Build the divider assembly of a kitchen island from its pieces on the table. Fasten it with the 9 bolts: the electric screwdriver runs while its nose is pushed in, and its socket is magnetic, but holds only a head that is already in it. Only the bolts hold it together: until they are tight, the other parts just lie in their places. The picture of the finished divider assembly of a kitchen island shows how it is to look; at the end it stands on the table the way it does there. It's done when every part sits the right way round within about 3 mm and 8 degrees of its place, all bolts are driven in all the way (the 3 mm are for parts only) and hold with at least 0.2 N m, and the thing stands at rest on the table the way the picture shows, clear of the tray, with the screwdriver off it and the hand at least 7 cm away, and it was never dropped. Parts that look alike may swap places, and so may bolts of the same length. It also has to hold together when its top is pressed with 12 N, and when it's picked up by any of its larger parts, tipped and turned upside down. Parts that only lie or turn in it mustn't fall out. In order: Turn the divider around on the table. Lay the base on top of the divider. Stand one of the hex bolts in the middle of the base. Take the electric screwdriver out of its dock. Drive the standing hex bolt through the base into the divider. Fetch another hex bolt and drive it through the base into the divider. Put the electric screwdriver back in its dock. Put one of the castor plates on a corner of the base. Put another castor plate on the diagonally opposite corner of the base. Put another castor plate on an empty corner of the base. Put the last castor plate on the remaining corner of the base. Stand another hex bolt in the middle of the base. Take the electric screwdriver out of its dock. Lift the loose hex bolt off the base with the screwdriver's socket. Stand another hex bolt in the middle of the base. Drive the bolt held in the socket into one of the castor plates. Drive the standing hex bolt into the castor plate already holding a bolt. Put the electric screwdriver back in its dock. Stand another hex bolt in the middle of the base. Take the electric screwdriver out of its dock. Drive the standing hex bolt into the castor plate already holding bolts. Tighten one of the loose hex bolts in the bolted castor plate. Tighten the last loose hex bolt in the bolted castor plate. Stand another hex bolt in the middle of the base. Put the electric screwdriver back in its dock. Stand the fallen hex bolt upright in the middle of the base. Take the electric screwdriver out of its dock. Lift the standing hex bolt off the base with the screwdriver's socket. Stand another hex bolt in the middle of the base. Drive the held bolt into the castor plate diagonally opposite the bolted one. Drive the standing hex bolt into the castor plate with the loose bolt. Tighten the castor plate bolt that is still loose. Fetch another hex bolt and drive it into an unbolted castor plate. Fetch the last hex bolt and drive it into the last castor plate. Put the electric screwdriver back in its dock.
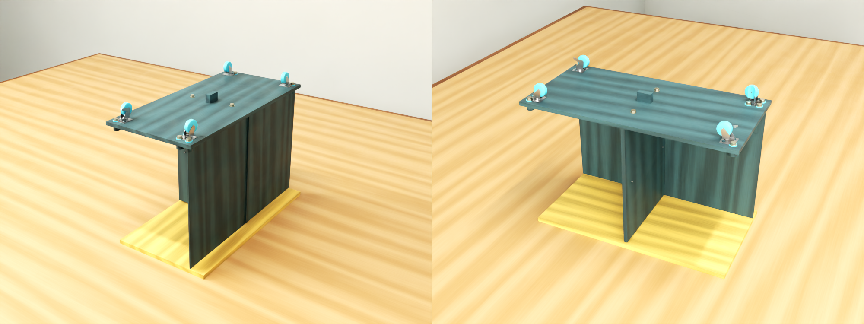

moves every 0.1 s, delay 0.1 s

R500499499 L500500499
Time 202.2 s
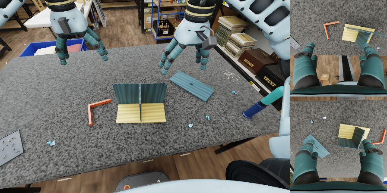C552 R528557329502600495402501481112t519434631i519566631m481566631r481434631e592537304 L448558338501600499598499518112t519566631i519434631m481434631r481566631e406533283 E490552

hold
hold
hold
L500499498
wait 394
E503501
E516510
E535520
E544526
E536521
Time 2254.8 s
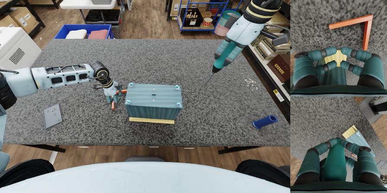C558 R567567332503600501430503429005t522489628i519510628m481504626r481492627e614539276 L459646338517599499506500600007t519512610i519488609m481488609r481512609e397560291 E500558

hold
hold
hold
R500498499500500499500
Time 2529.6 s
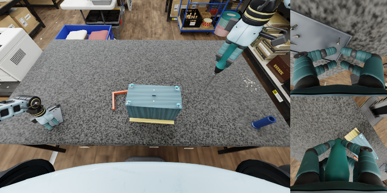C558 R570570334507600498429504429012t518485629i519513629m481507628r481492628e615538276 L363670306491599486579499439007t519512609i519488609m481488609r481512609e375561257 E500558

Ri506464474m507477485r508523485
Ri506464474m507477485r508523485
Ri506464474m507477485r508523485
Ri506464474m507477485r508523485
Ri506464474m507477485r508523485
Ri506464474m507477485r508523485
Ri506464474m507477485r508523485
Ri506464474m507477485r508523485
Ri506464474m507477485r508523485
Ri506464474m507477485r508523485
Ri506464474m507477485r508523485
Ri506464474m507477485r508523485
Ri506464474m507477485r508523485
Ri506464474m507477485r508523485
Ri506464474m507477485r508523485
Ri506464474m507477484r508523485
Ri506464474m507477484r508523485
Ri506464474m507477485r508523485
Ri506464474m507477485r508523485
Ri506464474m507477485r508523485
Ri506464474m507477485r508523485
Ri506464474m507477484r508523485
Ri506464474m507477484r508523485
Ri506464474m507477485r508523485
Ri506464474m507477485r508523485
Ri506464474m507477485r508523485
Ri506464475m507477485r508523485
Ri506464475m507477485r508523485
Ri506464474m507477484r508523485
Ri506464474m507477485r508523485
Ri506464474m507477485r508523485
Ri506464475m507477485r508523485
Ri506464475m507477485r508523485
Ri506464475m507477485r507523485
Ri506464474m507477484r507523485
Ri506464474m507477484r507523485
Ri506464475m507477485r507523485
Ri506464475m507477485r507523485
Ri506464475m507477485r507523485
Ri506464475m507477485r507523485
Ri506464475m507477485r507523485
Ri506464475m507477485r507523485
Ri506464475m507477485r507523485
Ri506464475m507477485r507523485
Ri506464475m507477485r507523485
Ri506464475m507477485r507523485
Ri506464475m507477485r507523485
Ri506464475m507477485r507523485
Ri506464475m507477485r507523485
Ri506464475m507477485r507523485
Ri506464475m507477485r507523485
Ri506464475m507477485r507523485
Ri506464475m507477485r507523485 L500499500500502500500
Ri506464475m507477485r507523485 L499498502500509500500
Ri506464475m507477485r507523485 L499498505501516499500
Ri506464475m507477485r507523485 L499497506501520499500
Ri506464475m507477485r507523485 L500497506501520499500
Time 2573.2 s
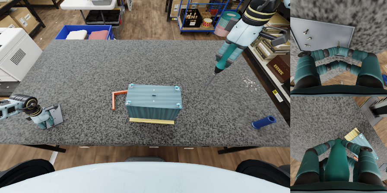C558 R570570334507600498429504429012t518485629i519513629m481507628r481492628e615538276 L358666308483598494560506420000t519506609i519493609m481494609r481506609e374559253 E500558

Ri505465476m506476485r506523486 L530471503
Ri505465476m506476485r506523486 L539463504
Ri505465476m506476485r506523486 L544457505
Ri505465476m506476485r506523486 L548454505
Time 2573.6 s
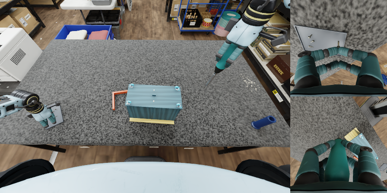C558 R570570334507600498429504429012t518485629i519513629m481507628r481492628e615538276 L366658310483598495560506420000t519506609i519493609m481494609r481506609e373556250 E500558

Ri505465476m506476485r506523486 L550454506
Ri505465476m506476485r506523486 L552455506
Ri505465476m506476485r506523486 L554457506
Ri505465476m506476485r506523486 L556460506499499500500
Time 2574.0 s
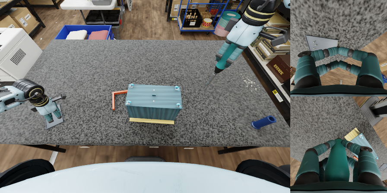C558 R570570334507600498429504429012t518485629i519513629m481507628r481492628e615538276 L382644312483598495560506420000t519506609i519493609m481494609r481506609e372553248 E500558

Ri505465476m506476485r506523486 L557464507499497500500
R501498499500500501500i505465476m506476485r506523486 L559469507498489501500e508502533
Ri505465476m506476485r506523486 L561473508497478502500
Ri505465476m506476485r506523486 L562477508495469503500e518503552
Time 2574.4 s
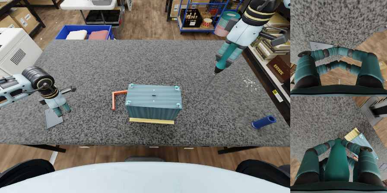C558 R570570334507600498429504429012t518485629i519513629m481507628r481492628e615538276 L399632314482598494563506422000t519506609i519493609m481494609r481506609e373553253 E500558

Ri505465476m506476485r506523486 L562481508494463503500
Ri505465476m506476485r506523486 L563485508493461503500
Ri505465476m506476485r506523486 L564489508493460502500
Ri505465476m506476485r506523486 L566491508493460501500e533506549
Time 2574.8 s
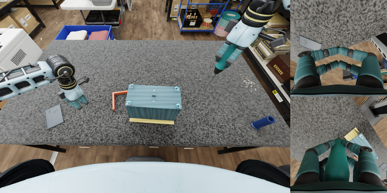C558 R570571334506600498429503429012t518485629i519513629m481507628r481492628e615539275 L419627317484597482586505450000t519506609i519493609m481494609r481506609e379556269 E500558

Ri505465476m506476485r506523486 L567492508493460500500
R500498498i505465476m506476485r506523486 L567493507493460500500
R500498498i505465476m506476485r506523486 L567493506493460499500
Ri505465476m506476485r506523486 L567494506494460498500
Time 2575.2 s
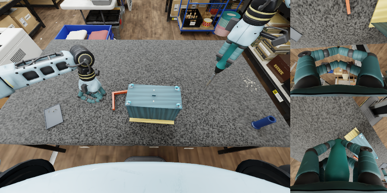C558 R570570334506600498429503429012t518485629i519513629m481507628r481492628e615538275 L440623319493595469599504491000t519506609i519493609m481494609r481506609e390557284 E500558

Ri505465476m506476485r506523486 L567494506494460497500
Ri505465476m506476485r506523486 L567494507494460496500
Ri505465476m506476485r506523486 L567494507494460495500
Rt499526485i505465476m506476485r506523486 L567495507495460495500
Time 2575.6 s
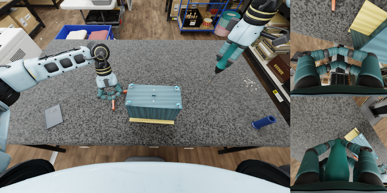C558 R570570334506600498429503429012t518485629i519513629m481507628r481492628e615538275 L463621321510592463594503533000t519505609i519493609m481494609r481506609e399559292 E500558

Ri505465476m506476485r506523486 L568496507496460494500e523506513
Ri505465476m506476485r506523486 L567496507496460494500
Rt498526485i505465476m506476485r506523486 L566495507497460493500
Ri505465476m506477485r506523486 L565494506498460492500
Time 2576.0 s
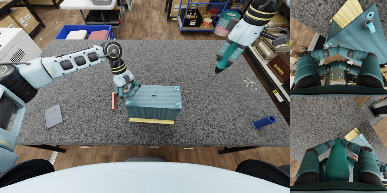C558 R570570334506600498429503429012t519485629i519513629m481507628r481492628e614538275 L485619324530589466571502570000t519505609i519493609m481494609r481506609e407561297 E500558

Ri505465476m506477485r506523486 L564494506499460492500
Ri505465476m506477485r506523486 L560494505499462492500
Ri505465476m506477485r506523486 L554494504500465492500
Ri505465475m506477484r506523485 L545495503500471493500
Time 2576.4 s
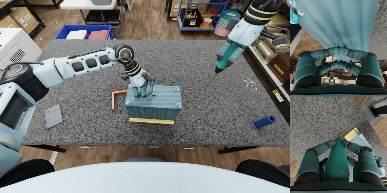C558 R570570334506600498429503429012t519485629i519513629m481507628r481492628e614538275 L507618327547586481536501593000t519505609i519493609m481494609r481506609e414563300 E500558

Ri505465475m506477484r506523485 L535496502501478494500
Ri505465475m506477484r506523485 L522497502501486496500
Ri505465476m506477485r506523486 L511498501
Ri505465476m506477485r506523486
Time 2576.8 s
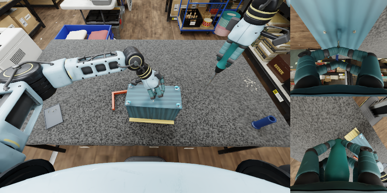C558 R570570334506600498429503429012t519485629i519513629m481507628r481492628e614538275 L520616329555583494509500600000t519505609i519494609m481494609r481506609e418563301 E500558

Ri505465475m506477484r506523485
Ri505465475m506477484r506523485
Ri505465475m506477484r506523485
Ri505465475m506477484r506523485
Ri506465475m506477484r506523485
Ri506465475m506477484r506523485 L499500499500499500500
Ri506465475m506477484r506523485
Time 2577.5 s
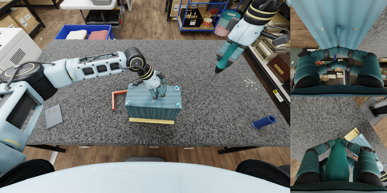C558 R570570334506600498429503429012t519485629i519513629m481507628r481492628e614538275 L521616329556583496507500600000t519505609i519494609m481494609r481506609e419563301 E500558

Ri506465475m506477484r506523485
Ri506465475m506477484r506523485
Ri506465475m506477484r506523485
Ri506465475m506477484r506523485
Ri506465475m506477484r506523485
Ri506465475m506477484r507523485
Ri506465475m506477484r507523485
Ri506465475m506477484r507523485
Ri506465475m506477484r507523485
Ri506465475m506477484r507523485
Ri506465475m506477484r507523485
Ri506465475m506477484r507523485
Ri506465475m506477484r507523485
Ri506465475m507477484r507524485
Ri506465475m507477484r507524485
Ri506465475m507477484r507523485
Ri506465475m507476484r507523485
Ri506465475m507477484r507524485
Ri506465475m507477484r507524485
Ri506465475m507477484r507524485
Ri506465475m507476484r507524485
Ri506465475m507476484r507524485
Ri506465475m507477484r507524485
Ri506465475m507477484r507524485
Ri506465475m507477484r507524485
Ri506465475m507476484r507524485
Ri506465475m507476484r507524485 Li500507495
Ri506465475m507476484r507524485
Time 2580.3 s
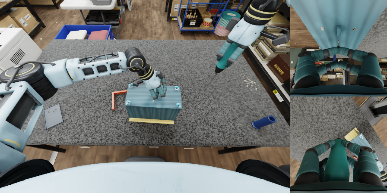C558 R570570334506600498429503429012t519485629i519513629m481507628r481492628e614538275 L521616330556583497506500600000t519505609i519494609m481494609r481506609e419563301 E500558

Ri506465475m507477484r507524485
Ri506465475m507477484r507524485
Ri506465475m507476484r507524485
Ri506465475m507476484r507524485
Ri506465475m507476484r507524485
Ri506465475m507477484r507524485
Ri506465475m507476484r507524485
Ri506465475m507476484r507524485
Ri506465475m507476484r507524485
Ri506465475m507476484r507524485
Ri506465475m507476484r507524485
Ri506465475m507476484r507524485
Ri506465475m507476484r507524485
Ri506465475m507476484r507524485
Ri506465475m507476484r507524485
Ri506465475m507476484r507524485
Ri506465475m507476484r507524485
Ri506465475m507476484r507524485
Ri506465475m507476484r507524485
Ri506465475m507476484r507524485
Ri506465475m507476484r507524485 L499499498500500498500
Ri506465475m507476484r507524485 L500501498500500489500
Ri506465475m507476484r507524485 L500503498499500479500
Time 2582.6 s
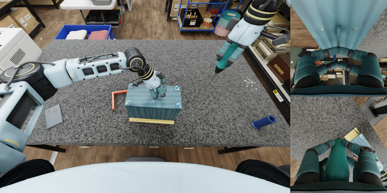C558 R570570334506600498429503429012t519485629i519513629m481507628r481492628e614538275 L521616329557582497506500600000t519505609i519494609m481494609r481506609e419564301 E500558

Ri506465475m507476484r507524485 L500505499499500473500
Ri506465475m507476484r507524485 L499505499499500471500
Ri506465475m507476484r507524485 L496505499499500478500t500497498
Ri506465475m507476484r507524485 L493504500i500506496
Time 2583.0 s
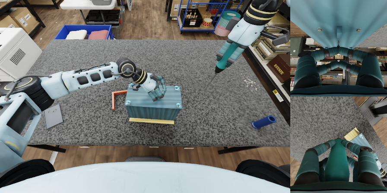C558 R570570334506600498429503429012t519485629i519513629m481507628r481492628e614538275 L523617329577564495507499600000t519505609i519494609m481494609r481506609e413572296 E500558

Ri506465475m507476484r507524485 L492501500500499496500t500496497
Ri506465475m507476484r507524485 L493499499501500501500
Ri506465475m507476484r507524485 L494498498501500508500r500494496
Ri506465475m507476484r507524485 L495498498501500515500
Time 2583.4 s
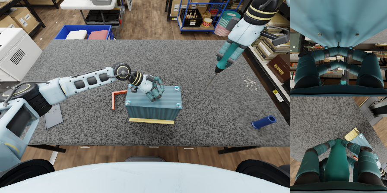C558 R570570334506600498429503429012t519485629i519513629m481507628r481492628e614538275 L521617329580559496506499600000t519505609i519494609m481494609r481506609e409576293 E500558

Ri507465475m507476484r507524485 L497498499501500517500
Ri507465475m507476484r508524485 L497499500501500515500
Ri507465475m507476484r508524485 L497500500
Ri507465475m507476484r508524484
